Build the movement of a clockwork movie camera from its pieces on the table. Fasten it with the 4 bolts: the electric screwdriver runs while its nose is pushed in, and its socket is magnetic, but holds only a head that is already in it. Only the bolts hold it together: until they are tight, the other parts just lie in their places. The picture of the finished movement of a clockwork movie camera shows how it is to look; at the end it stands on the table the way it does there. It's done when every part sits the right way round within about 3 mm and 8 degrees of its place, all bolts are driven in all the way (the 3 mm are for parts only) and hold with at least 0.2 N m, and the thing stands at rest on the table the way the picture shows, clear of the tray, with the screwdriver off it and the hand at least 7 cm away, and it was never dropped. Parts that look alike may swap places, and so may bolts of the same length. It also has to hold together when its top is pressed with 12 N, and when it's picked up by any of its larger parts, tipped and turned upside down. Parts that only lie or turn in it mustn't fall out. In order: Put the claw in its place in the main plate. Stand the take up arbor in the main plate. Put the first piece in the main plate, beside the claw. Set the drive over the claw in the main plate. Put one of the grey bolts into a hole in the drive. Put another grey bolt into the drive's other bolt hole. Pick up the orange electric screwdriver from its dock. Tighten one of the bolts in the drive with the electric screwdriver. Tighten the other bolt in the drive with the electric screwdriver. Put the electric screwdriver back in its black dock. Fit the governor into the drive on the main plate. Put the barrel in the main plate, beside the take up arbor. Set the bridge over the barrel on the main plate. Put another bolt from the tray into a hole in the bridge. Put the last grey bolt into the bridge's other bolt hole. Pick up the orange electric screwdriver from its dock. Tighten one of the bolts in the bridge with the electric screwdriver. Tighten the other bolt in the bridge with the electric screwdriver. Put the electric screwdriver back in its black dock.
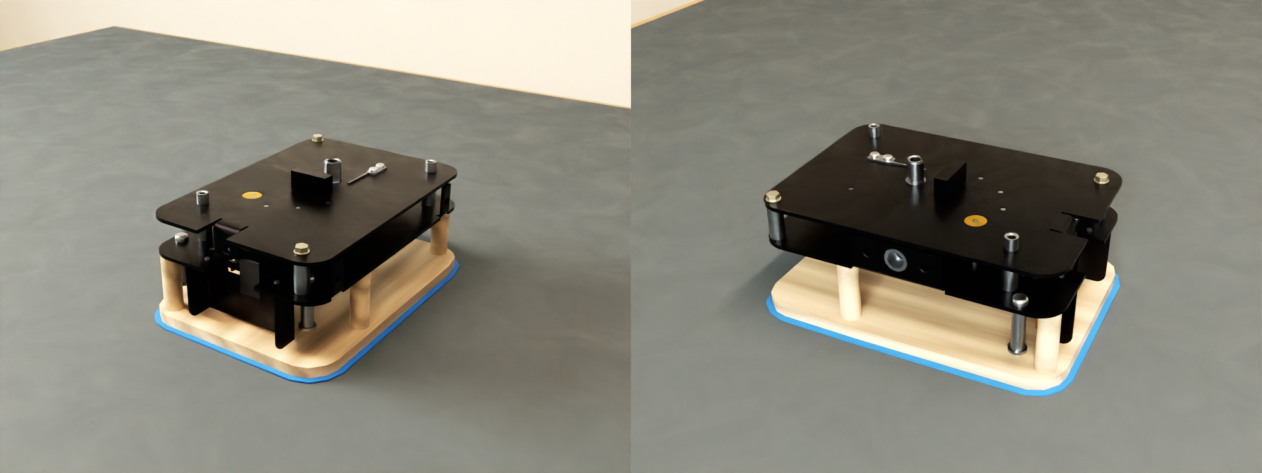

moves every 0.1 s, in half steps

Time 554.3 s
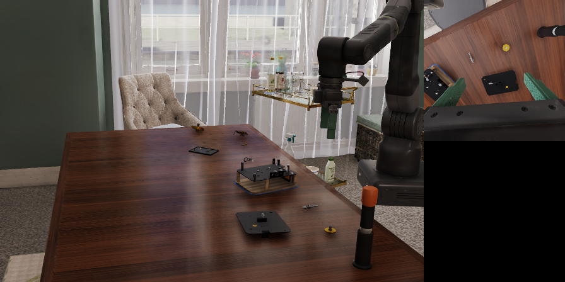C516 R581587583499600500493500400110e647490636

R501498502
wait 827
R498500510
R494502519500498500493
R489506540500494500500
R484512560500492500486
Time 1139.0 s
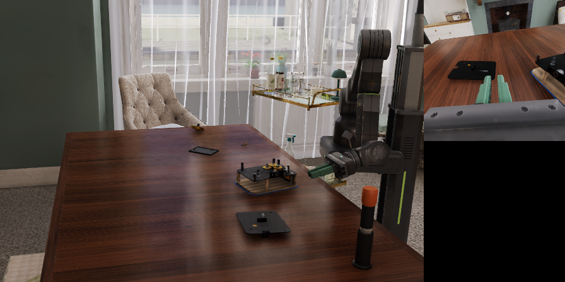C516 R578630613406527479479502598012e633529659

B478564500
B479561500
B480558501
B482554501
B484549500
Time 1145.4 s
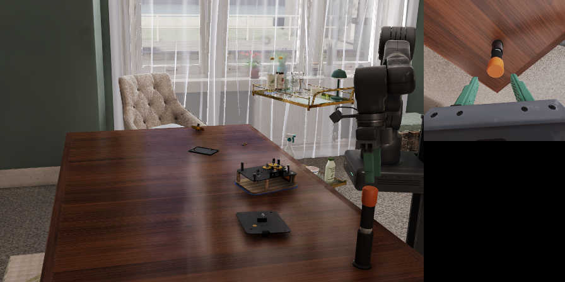C516 R596600524512598487552505585060e634525613

R501520488502510478500
R500516496
R498510501501502497500
R501504502
hold
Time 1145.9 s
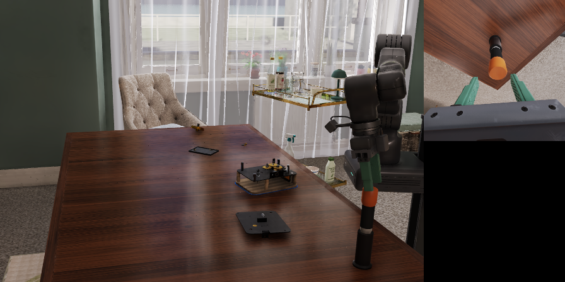C516 R596604522519597487556500583060e631530610

hold
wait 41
R499500503
R501506506
R503512510500500500496
R502520512
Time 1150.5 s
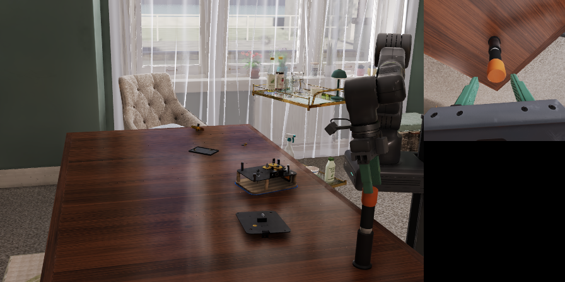C516 R596606524519597487556500583060e631530610

R501528511500500500494
R502532508500500500504
R503532505500500500506
R502530504
R500526500
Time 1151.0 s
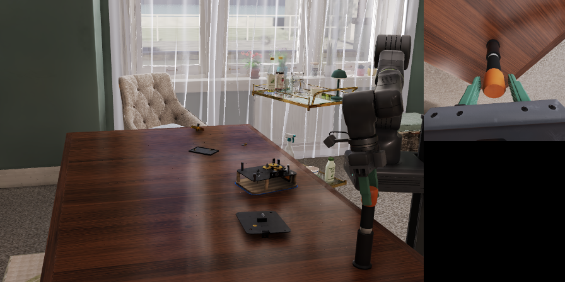C516 R596615525519597488556500583051e630530609

R501520502
R501512502
hold
R499498503
R499498503498500501460
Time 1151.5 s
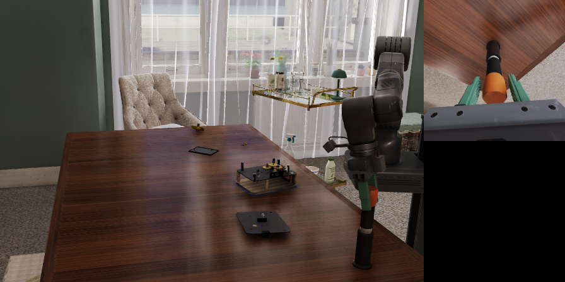C516 R596617525519597488556500583051e630532609

R501498502498500501460
R501498502500500500460
R501498502500500500460
R501498502500500500490
R501498502500500500490
R501498502500500500490
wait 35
R501492502
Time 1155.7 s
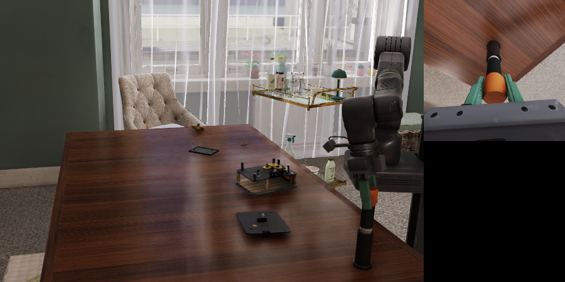C516 R596617525519597487556500583037e630531609

R501484502
R501470502
R499460503
R499452503
R499448503
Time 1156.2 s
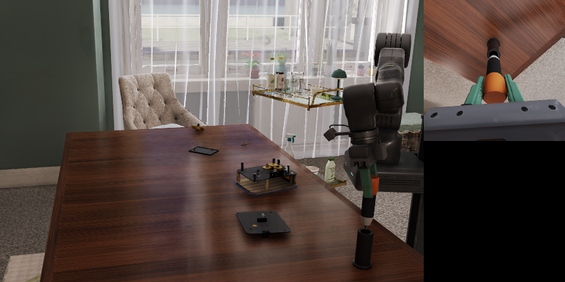C516 R596608525519597487556500583037e631529610

R501450502
R501454502
R503456501
R504458503
R502456504
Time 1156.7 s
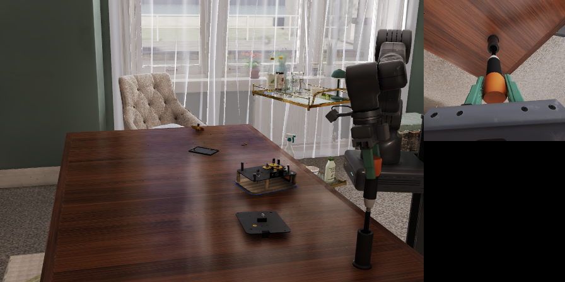C516 R596596525519597488556500583037e631527612

R501456506
R497460520
R492468536
R488474558
R485478578
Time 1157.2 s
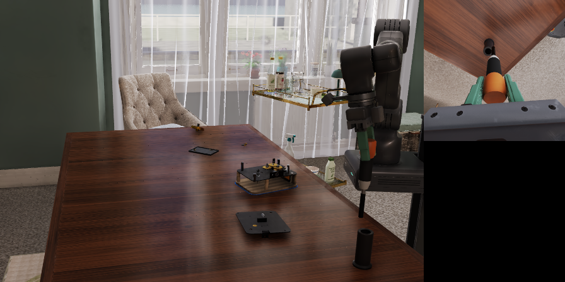C516 R594588534519597487556500583037e632519619

R479484593
R478488600
R480488603
R484486603
R484488603
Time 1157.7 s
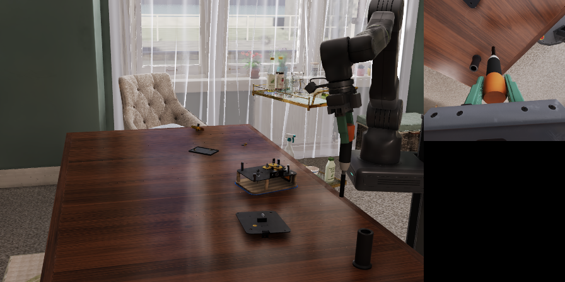C516 R588585562519597487556500583037e633504638

R483490606
R482488607
R481488605
R474494602
R471502599
